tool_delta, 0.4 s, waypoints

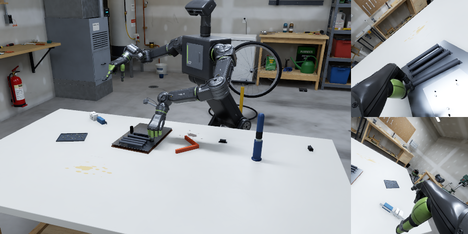R -366 458 1838, -22 94 -26, -62 -34 -70, 72, tips 15 -12 123, 15 106 123, 6 43 75, -10 40 66, -21 39 59. L -117 687 1446, -7 100 3, 36 0 93, 0, tips 11 -52 119, 19 -41 120, 7 -45 63, -10 -43 56, -21 -42 51. Base. Camera 1476, 0 36 93, 100 0 0

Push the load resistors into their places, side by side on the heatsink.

R500500500500500500501t500500500i500501500m500500500r500500500l500500499 L504498500t505497499i500502499m500500501r500500500l500500500 B500500500
